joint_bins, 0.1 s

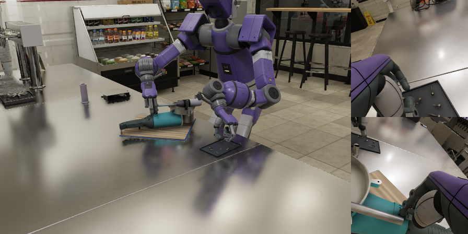R joints 77 31 -46 96 57 -69 1, 571 -55 88, 0 7 -100, 71 70 5, 0, tips 15 50 120, 25 46 124, 5 51 123, -10 43 56. L joints 57 28 -28 99 -7 -106 107, 562 307 35, 31 1 -95, -9 -99 -4, 5, tips 17 -32 106, 18 -62 108, 6 -43 74, -10 -40 66. Torso joints 376. Base. Camera 1572 925 572, -72 -61 -34, -64 77 -2

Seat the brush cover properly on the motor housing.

128 128 128 127 128 128 128 0 128 128 128 128 128 129 128 128 128 128 128 128 128 128 128 127 128 128 128 13 128 128 128 128 128 128 128 128 128 128 128 128 128 128 128 128
